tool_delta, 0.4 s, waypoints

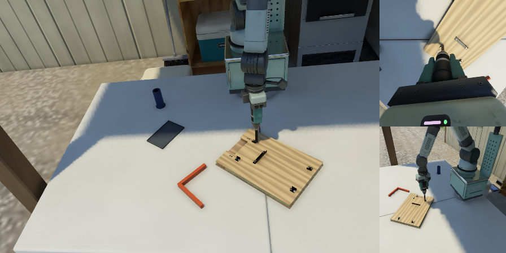R 119 734 824, 0 100 0, 7 0 -100, 36. Camera 1654, -11 67 74, 99 16 0

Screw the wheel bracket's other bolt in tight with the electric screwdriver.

R499497501500499499464
